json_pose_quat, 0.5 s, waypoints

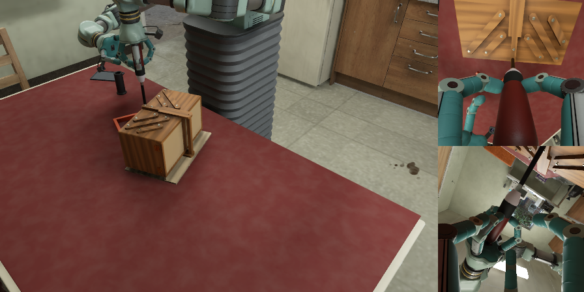R 562 -2 333, 1 99 -10, -100 1 0, 70, tips 0 -43 147, 37 22 146, -37 21 146. L 573 71 328, -2 2 -100, 57 82 1, 25, tips 0 23 132, 18 -9 131, -17 -8 131. Base. Camera 1199 1000 835, -58 -54 -61, -67 74 -1
{"right": {"position": [0.562, -0.002, 0.333], "rotation": [0.476, -0.524, 0.526, 0.471], "gripper": 0.070, "thumb": [0.000, -0.043, 0.147], "index": [0.037, 0.022, 0.146], "middle": [-0.037, 0.021, 0.146]}, "left": {"position": [0.573, 0.071, 0.328], "rotation": [0.013, -0.296, -0.955, -0.007], "gripper": 0.025, "thumb": [0.000, 0.023, 0.132], "index": [0.018, -0.009, 0.131], "middle": [-0.017, -0.008, 0.131]}, "base": [0.000, 0.000, 0.000]}

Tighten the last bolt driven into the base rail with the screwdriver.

{"right": {"position": [0.561, -0.002, 0.333], "gripper": 0.071, "index": [0.038, 0.022, 0.147], "middle": [-0.038, 0.021, 0.147]}, "left": {"position": [0.571, 0.075, 0.326], "rotation": [0.009, -0.725, -0.689, -0.012], "gripper": 0.010, "thumb": [0.001, 0.007, 0.120], "index": [0.000, 0.005, 0.115], "middle": [-0.004, 0.002, 0.120]}}
